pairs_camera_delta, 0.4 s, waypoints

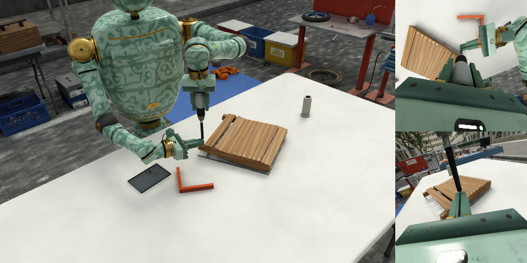R 11 41 1267, 91 -17 37, 40 50 -77, 2. L 11 -89 1178, 6 82 57, -99 -2 13, 36. Base. Camera 893, -6 -82 -57

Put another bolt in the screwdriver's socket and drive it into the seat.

R: position x=+0 y=-2 z=-1 grip=-2 | L: position x=+0 y=+0 z=+4 rotation rx=-0.3 ry=+0.3 rz=-0.2 grip=-10
